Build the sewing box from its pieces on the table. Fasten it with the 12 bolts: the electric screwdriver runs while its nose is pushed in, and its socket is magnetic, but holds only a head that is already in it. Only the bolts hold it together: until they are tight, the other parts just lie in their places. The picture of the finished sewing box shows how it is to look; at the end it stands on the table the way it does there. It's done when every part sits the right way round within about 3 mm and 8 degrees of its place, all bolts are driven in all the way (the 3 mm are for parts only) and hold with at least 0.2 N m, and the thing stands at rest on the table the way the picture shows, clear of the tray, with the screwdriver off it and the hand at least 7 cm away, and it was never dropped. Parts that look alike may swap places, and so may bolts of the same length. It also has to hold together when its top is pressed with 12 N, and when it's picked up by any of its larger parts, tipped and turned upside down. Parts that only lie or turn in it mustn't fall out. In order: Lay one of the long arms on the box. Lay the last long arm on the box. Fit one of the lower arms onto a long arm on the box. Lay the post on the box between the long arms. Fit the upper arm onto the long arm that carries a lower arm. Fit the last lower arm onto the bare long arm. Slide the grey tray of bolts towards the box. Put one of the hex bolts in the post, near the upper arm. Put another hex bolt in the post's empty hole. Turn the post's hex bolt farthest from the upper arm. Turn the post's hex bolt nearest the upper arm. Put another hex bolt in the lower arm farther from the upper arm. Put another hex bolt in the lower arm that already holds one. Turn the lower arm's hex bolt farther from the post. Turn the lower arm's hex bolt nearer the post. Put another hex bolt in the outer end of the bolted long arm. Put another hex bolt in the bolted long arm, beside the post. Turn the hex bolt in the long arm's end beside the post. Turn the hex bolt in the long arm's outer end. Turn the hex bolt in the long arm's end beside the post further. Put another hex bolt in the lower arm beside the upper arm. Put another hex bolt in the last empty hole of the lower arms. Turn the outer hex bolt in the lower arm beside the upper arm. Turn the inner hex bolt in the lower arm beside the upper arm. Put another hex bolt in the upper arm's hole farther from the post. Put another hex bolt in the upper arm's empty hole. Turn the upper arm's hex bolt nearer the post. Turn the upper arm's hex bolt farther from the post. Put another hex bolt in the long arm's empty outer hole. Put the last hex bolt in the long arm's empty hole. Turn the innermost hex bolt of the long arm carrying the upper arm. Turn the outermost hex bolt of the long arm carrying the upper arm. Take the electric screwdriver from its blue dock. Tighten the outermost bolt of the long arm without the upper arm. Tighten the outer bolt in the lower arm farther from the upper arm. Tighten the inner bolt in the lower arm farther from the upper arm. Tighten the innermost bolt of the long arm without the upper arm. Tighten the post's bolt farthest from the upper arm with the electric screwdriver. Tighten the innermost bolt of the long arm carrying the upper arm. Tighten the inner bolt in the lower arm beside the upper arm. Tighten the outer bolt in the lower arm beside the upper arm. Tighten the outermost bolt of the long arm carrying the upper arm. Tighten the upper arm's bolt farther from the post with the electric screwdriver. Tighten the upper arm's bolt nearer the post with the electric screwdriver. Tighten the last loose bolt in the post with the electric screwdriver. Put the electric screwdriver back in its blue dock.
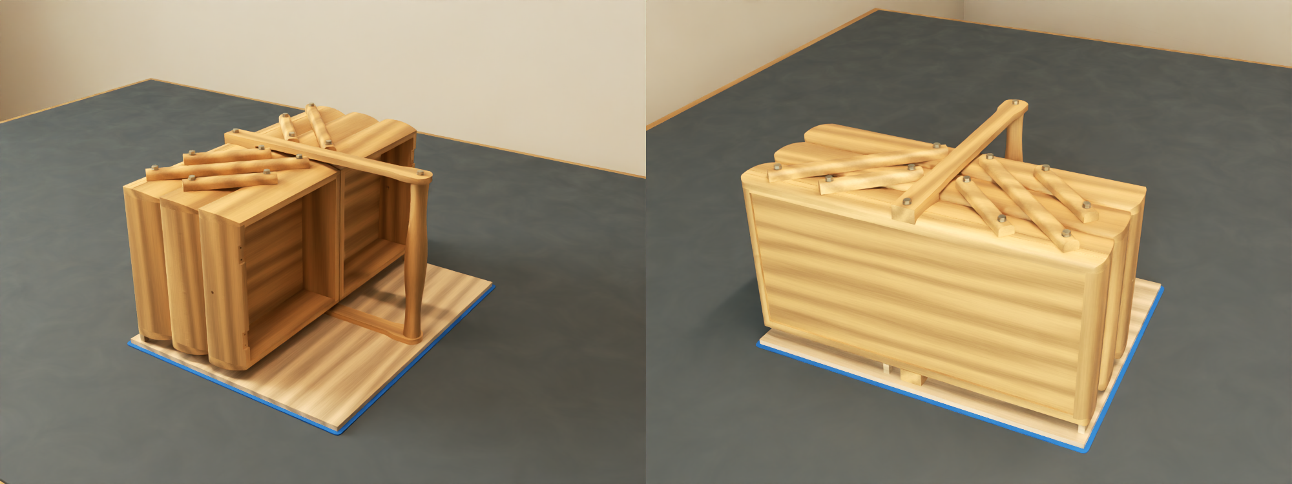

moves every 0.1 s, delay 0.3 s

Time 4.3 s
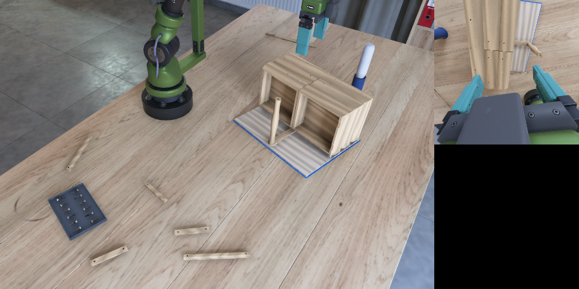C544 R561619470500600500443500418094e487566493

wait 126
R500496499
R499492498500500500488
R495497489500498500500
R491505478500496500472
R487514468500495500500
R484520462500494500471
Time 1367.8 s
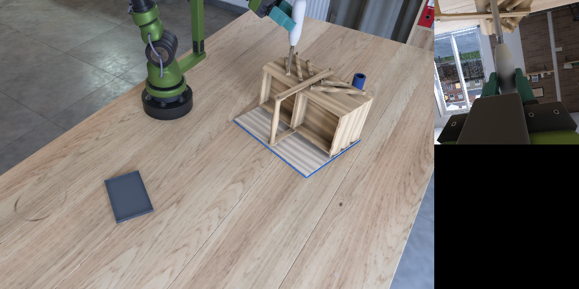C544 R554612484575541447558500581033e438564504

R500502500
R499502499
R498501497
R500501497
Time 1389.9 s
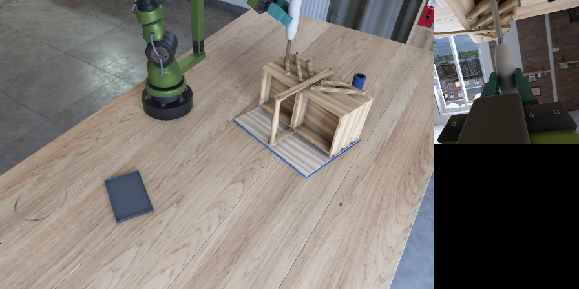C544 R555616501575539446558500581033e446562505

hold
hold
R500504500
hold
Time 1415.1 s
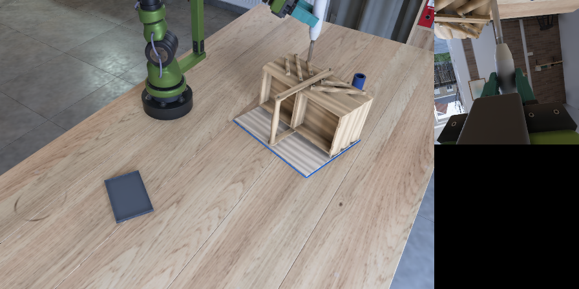C544 R571615499586539468535500594033e452561504

hold
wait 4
R501503500
R501504500
hold
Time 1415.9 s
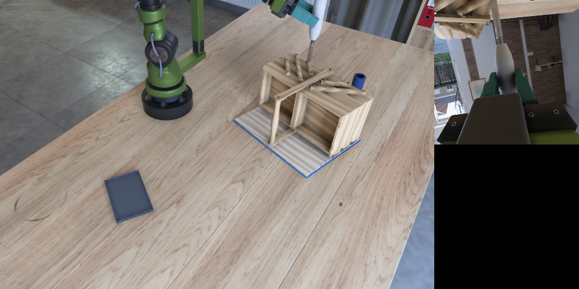C544 R571615499586539468535500594033e452561504

R500504500
hold
R501504500
hold
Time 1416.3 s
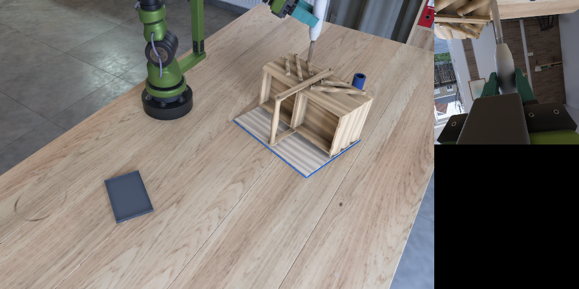C544 R571615499586539468535500594033e452561504

hold
hold
hold
hold
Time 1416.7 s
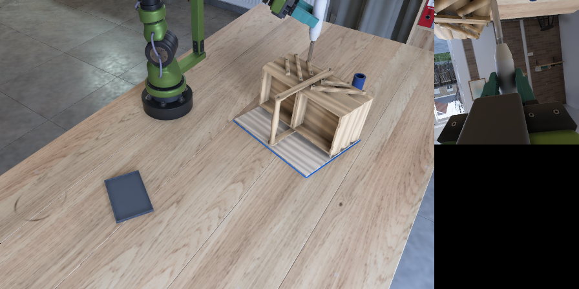C544 R571616499586539468535500594033e452561504

R500503500
hold
hold
hold
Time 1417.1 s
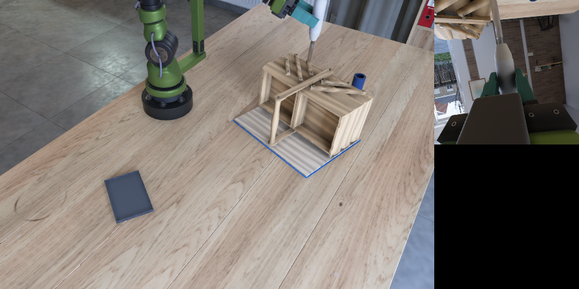C544 R571616499586539468535500594033e452561504

hold
R501504500
hold
hold
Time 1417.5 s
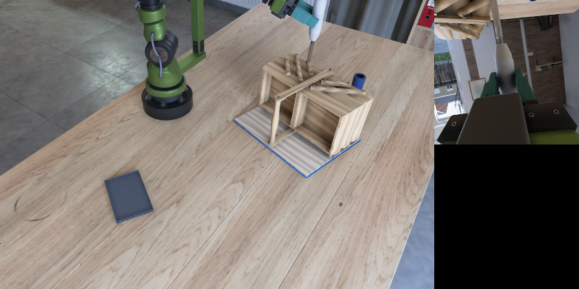C544 R571616499586539468535500594033e452561504

R500503500
hold
R500504499
hold
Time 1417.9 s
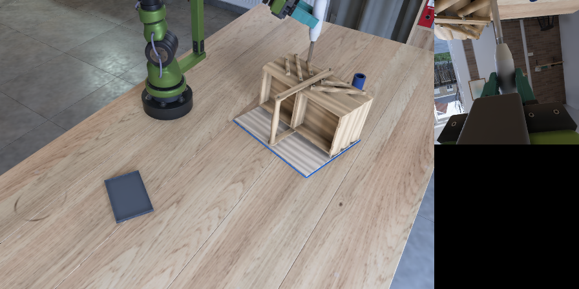C544 R571616499586539468535500594033e452561504

hold
R500504500
hold
hold
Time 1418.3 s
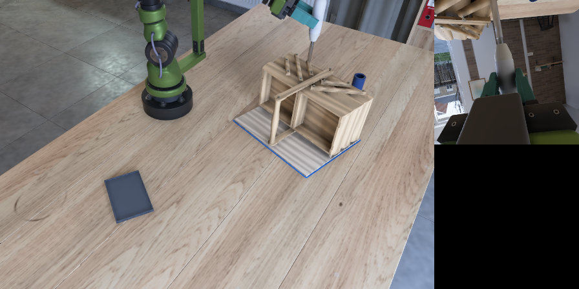C544 R571616499586539468535500594033e452561504

hold
hold
hold
R500504499
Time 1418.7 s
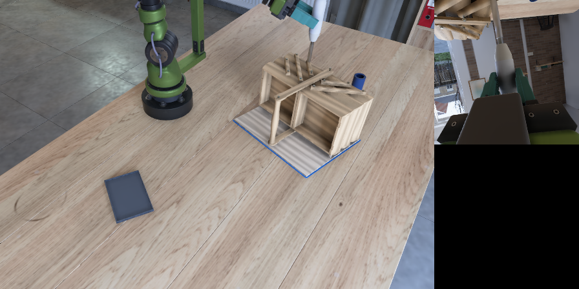C544 R571616499586539468535500594033e452561504

hold
hold
hold
hold
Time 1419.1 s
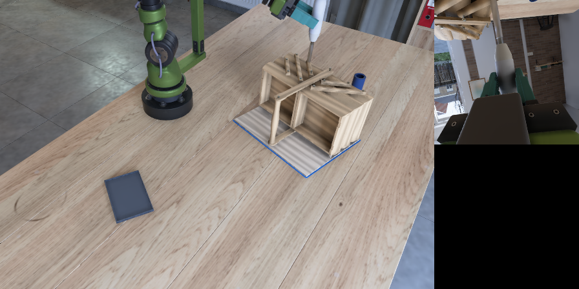C544 R571616499586539468535500594033e452561504

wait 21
R501500500
R501495500
R500487498
R500477495500501500500
R500479482500508499500
R500489468500514499500
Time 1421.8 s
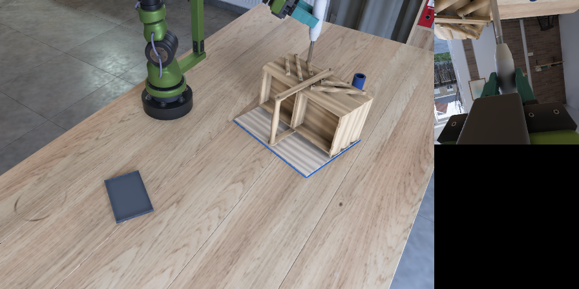C544 R571616499586539468535500594033e452561504

R499498463500516500500
R498502467500515500500
R498505480499510499500
R499507491
